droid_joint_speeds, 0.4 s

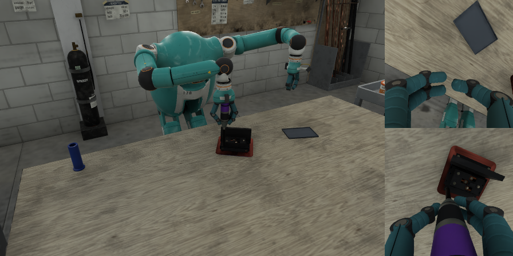R joints 102 40 -61 85 86 -98 -12, 541 -45 156, 1 3 -100, 21 98 3, 21, tips 0 -21 145, 12 17 146, -12 19 146. L joints 68 99 -39 109 -79 92 -28, 436 405 183, 0 0 -100, 49 -87 0, 7, tips 0 13 130, 12 -11 131, -12 -12 131. Torso joints 415. Base. Camera 1409 -568 664, -81 35 -47, 41 91 -3

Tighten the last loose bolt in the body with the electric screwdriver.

[0.33, -0.22, 0.03, -0.24, 0.17, -0.17, 0.10, 0.95, 0.000, 0.000, 0.000, 0.000, 0.000, 0.000, 0.000, 0.000, 0.000, -0.01, -0.02, -0.01, -0.01, -0.02, 0.00, 0.00, 0.94, 0.000, 0.000, 0.000, 0.000, 0.000, 0.000, 0.000, 0.000, 0.000, 0.005, 0.000, 0.000, 0.000]
